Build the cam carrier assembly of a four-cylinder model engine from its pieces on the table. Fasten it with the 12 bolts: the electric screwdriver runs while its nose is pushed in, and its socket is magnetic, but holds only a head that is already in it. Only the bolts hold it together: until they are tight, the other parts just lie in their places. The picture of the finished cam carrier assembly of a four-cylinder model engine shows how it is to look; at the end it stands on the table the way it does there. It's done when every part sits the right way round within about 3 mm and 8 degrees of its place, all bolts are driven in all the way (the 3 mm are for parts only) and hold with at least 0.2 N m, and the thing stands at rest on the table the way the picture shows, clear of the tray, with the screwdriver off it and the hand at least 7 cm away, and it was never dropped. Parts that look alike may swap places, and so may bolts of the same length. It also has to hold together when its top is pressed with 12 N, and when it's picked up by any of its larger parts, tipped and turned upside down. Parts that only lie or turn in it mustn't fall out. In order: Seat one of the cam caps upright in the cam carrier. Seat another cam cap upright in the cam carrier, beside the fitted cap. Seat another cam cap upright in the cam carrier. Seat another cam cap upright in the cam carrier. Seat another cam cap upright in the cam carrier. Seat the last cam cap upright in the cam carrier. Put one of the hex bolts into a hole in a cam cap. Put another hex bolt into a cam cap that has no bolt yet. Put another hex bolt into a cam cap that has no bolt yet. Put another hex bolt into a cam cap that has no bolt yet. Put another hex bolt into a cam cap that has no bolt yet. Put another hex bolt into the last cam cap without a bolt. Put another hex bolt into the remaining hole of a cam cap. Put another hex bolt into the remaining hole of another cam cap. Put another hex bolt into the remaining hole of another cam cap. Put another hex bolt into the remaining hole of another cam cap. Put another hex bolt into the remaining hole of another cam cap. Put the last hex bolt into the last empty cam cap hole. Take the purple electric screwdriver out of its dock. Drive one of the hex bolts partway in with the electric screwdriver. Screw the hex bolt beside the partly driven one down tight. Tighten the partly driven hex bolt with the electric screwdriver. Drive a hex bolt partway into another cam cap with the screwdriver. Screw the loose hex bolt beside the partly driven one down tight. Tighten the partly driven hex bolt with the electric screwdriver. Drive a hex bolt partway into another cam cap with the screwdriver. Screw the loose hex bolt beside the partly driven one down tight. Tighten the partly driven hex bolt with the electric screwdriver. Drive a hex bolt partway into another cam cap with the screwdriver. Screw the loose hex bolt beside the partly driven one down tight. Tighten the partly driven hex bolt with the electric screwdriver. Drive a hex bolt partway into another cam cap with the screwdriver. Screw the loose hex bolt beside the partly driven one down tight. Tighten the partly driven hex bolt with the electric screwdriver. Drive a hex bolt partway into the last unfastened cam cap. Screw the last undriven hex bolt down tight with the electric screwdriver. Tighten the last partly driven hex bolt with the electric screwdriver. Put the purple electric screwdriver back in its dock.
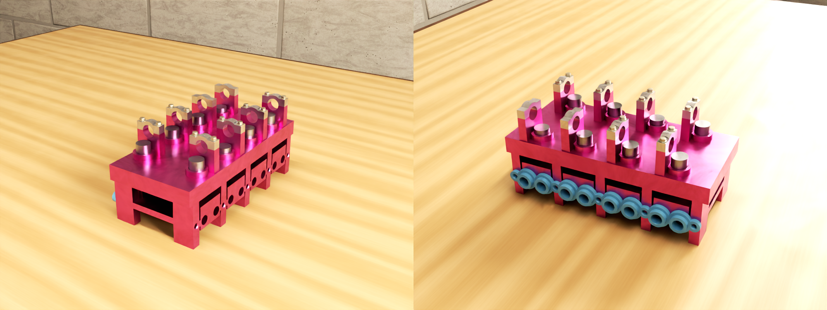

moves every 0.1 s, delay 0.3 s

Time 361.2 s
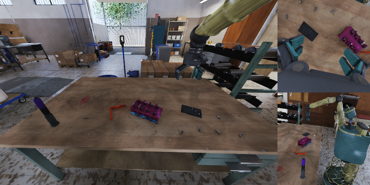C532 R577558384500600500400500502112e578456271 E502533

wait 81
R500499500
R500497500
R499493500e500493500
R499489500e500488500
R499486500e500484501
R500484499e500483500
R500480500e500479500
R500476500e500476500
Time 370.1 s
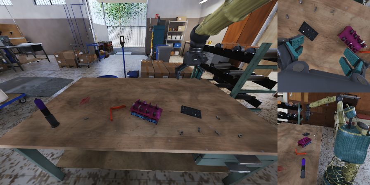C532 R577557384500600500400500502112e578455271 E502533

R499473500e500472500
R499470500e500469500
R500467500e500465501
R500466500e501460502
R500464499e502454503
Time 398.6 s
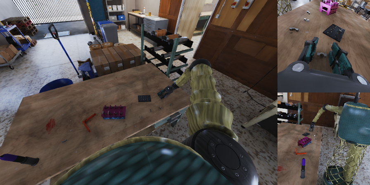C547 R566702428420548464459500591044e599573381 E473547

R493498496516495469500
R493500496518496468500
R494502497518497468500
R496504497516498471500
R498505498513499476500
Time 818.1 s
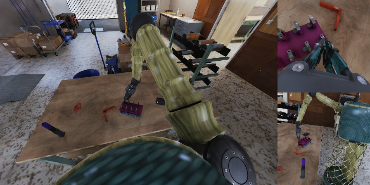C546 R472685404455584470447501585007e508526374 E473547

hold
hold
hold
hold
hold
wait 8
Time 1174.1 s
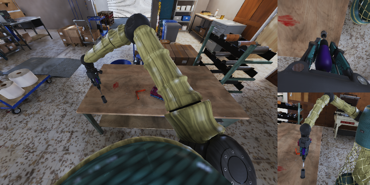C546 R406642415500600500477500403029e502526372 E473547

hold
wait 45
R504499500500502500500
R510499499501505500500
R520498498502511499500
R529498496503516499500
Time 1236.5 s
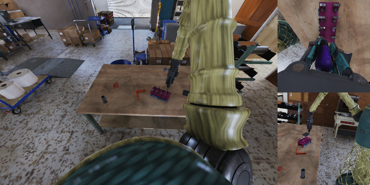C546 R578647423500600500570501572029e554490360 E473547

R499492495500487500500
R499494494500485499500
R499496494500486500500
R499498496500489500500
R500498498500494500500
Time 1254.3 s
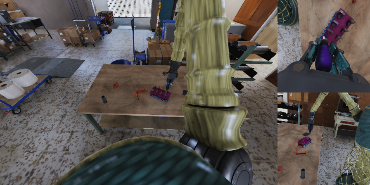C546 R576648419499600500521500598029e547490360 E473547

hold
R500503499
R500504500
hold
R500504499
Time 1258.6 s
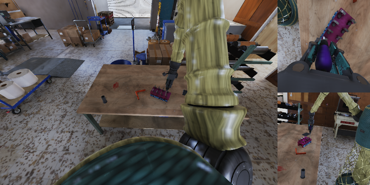C546 R576650419499600500521500598029e545491361 E473547

hold
hold
hold
hold
hold
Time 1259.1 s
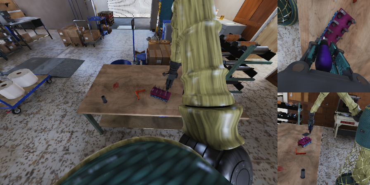C546 R576650419499600500521500598029e542492362 E473547

hold
hold
hold
hold
hold
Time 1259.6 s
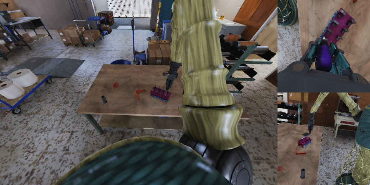C546 R576650419499600500521500598029e542492362 E473547

hold
hold
hold
hold
hold
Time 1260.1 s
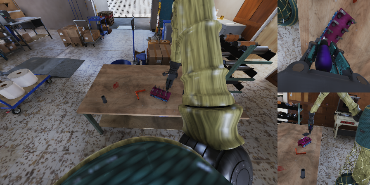C546 R576650419499600500521500598029e542492362 E473547

hold
hold
hold
hold
hold
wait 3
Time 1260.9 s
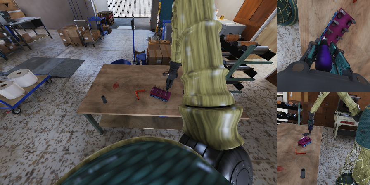C546 R576650419499600500521500598029e542492362 E473547

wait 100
R500504499
R500502499
R500498500
R501494501500501500500
R504492506500503500500
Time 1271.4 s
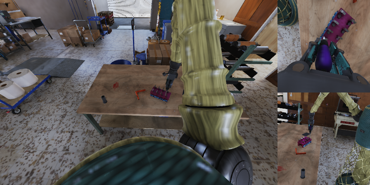C546 R576649419499600500521500598029e542491361 E473547

R508490512501505499500
R512489519502508498500
R515491524501512499500
R517494526500513500500
R517498525500512500500
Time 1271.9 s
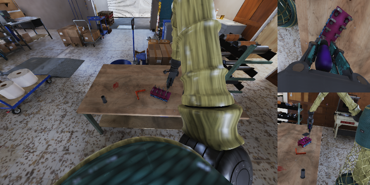C546 R579646423500600500528500596029e540492361 E473547

R514499519501509500500
R508499512501506500500
R504498505
R501498501501502499500
hold
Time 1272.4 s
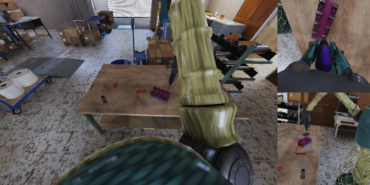C547 R586645435499600500546500589029e540499366 E473547

R500498499500500500500
hold
hold
hold
hold
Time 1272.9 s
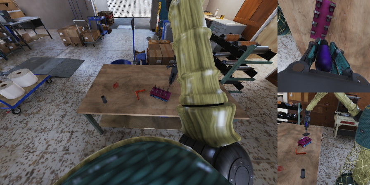C546 R587645435500600500547500588029e540499367 E473547

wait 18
R497499498
R493499496
R491500495499500500500
R491500496
R494501497
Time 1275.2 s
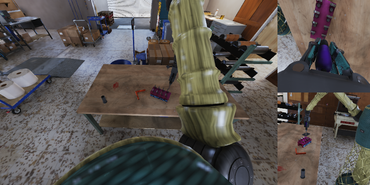C546 R587645435500600501547500588029e540499366 E473547

hold
R500500499
R500500499
hold
R499500499
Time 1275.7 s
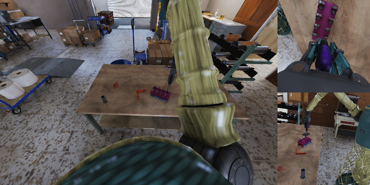C546 R584646434500600500547501588029e538499367 E473547

hold
R500500500
R500500500
hold
R499501499
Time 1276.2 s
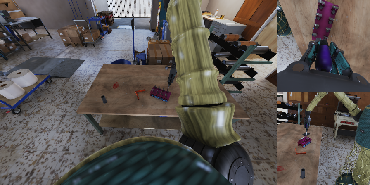C546 R584646434500600500547500588029e538500367 E473547

hold
hold
hold
R500501500
hold
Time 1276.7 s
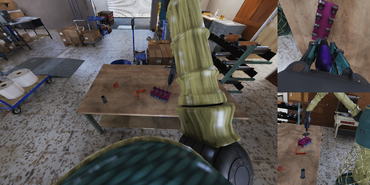C546 R584646434500600500547500588029e538500367 E473547

hold
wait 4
R500499500
R502496501
R505494502
R509493503
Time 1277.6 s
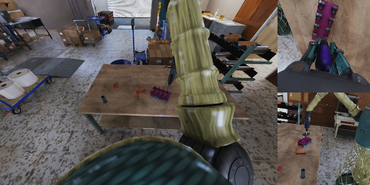C546 R584646434500600500547501588029e538500367 E473547

R509494503
hold
R501498500
hold
hold
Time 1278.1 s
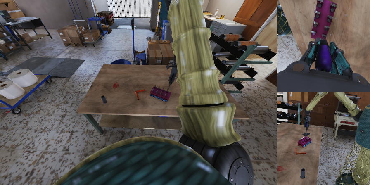C546 R587644435499600499547501588029e540499367 E473547

hold
hold
hold
hold
hold
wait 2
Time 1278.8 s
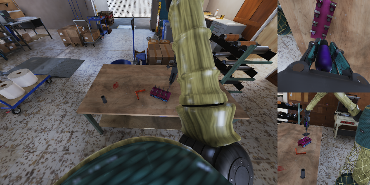C546 R588644435500600500547501588029e540499367 E473547

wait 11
R499499499
R495499497
R491499495501500500500
R491500495
R493501497
R496501499
R499501499
R500500499
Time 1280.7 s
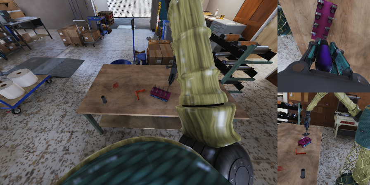C546 R585645434500600500547500588029e539499366 E473547

R499500499
hold
hold
R500500499
hold
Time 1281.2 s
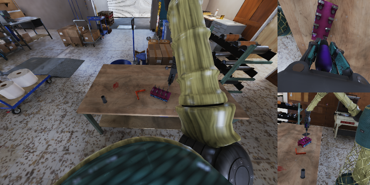C546 R584646434499600500547500588029e539499367 E473547

hold
R499501499
hold
hold
hold
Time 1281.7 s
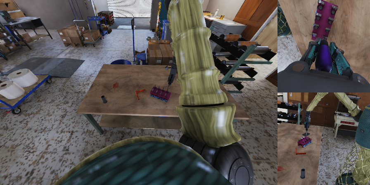C546 R584646434499600501547500588029e539499367 E473547

hold
hold
hold
hold
hold
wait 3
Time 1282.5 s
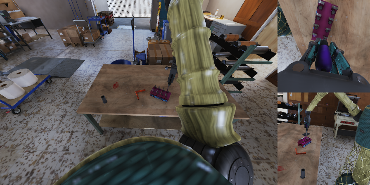C546 R584646434499600501547500588029e539499367 E473547

R500501500499498500500
R500501500499495500500
R500501499500493500500
R500501499500493500500
R500501499500493500500
R500501500500492500500
R500501500499492500500
R500501500499492500500
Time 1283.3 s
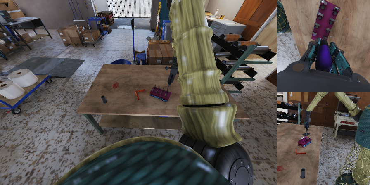C546 R584646434499600501537500593029e541498367 E473547

R500502500500493500500
R500501500500493500500
R500501500500494500500
hold
hold
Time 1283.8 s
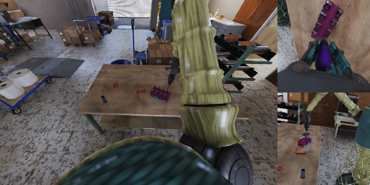C546 R584647434499600500525500597029e545498366 E473547

hold
hold
hold
hold
hold
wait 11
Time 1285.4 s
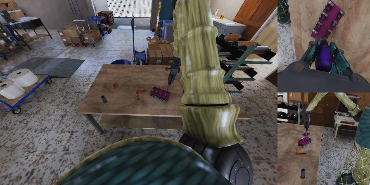C546 R584647434499600500521500598029e545498366 E473547

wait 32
R500499500500501500500
R501497500500503500500
R504495501500509500500
R506492502500515500500
R506493503500517500500
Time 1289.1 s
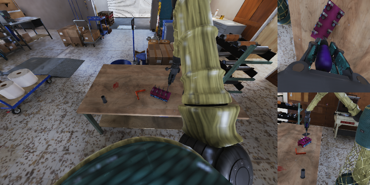C546 R584646434499600500522500597029e545497366 E473547

R506496502500515500500
R504498501500510500500
hold
R500498499
hold
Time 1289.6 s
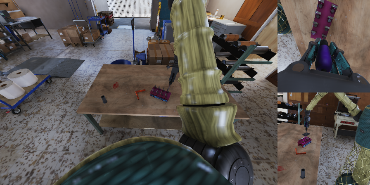C546 R588645435498600500546501589029e542499367 E473547

hold
R500498499
hold
hold
hold
hold
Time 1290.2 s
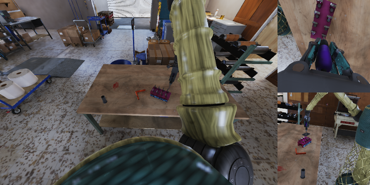C546 R588644435498600500547501588029e542499367 E473547

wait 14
R499499501
R497500505
R495501507
R496501507
R498501504
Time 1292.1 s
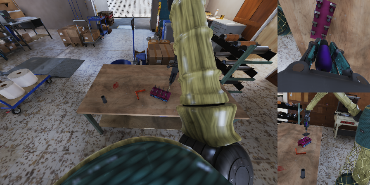C546 R587645436498600500547501588029e541500367 E473547

R499501501
hold
R499499499
R499499499
hold
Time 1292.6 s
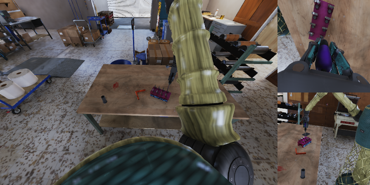C546 R586646438498600500547501588029e541502369 E473547

R500500500
hold
hold
hold
R499501499
hold
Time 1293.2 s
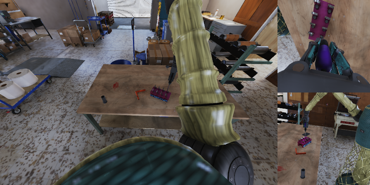C546 R587646439499600500547501588029e541502369 E473547

hold
hold
hold
hold
hold
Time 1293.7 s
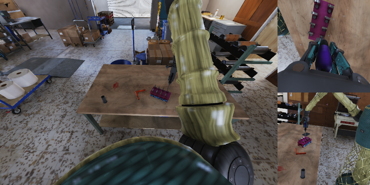C546 R587646439499600500547500588029e541502369 E473547

hold
hold
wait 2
R499501500500501500500
R499501500500503500500
R499501499500505501500
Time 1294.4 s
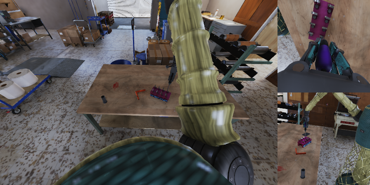C546 R587646439499600500547500588029e541502369 E473547

R499501499500507501500
R500501499500508500500
R501501500500508500500
R500501499500507500500
R500502499500507500500
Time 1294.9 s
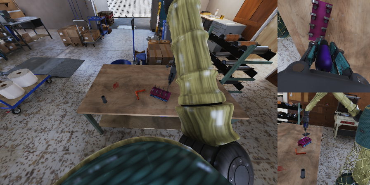C546 R586646439499600501555500584029e539503369 E473547

R500502499499508501500
R500501499499508501500
R500501500500507500500
R500501500500505500500
hold
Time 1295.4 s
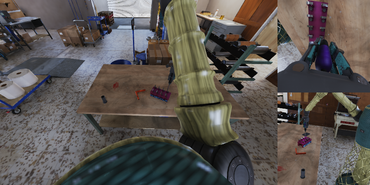C546 R587647439499600500565500576029e537504370 E473547

hold
hold
hold
hold
hold
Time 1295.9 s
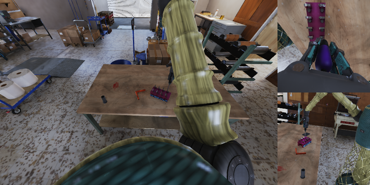C546 R587647439499600501569500572029e536504370 E473547

hold
hold
R500500499
R500497499500499500500
R500495497500494500500
R501492493500486500500
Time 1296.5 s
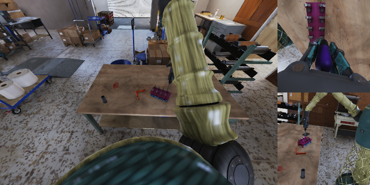C546 R587646439499600501569500572029e536504370 E473547

R502492491500482500500
R502495492500484500500
R501498495500489500500
hold
R500499499500499500500
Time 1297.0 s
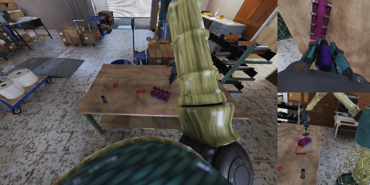C546 R587644436499600500551500586029e540500367 E473547

hold
hold
hold
hold
hold
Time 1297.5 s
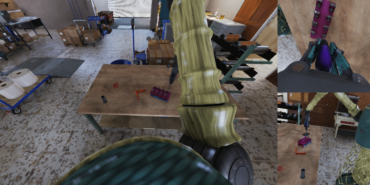C546 R588645435499600500547500588029e541499367 E473547

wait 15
R499498501
R498499505
R497500509
R497501508
R498501505
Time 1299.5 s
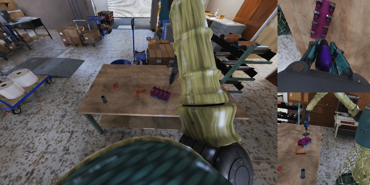C546 R587645436499600500547500588029e541500367 E473547

R499500502
R499499500
R499499499
R499500499
hold
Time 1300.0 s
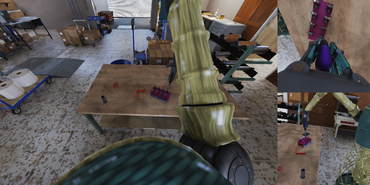C546 R587646439499600500547500588029e541502369 E473547

hold
R500499499
hold
R500500499
hold
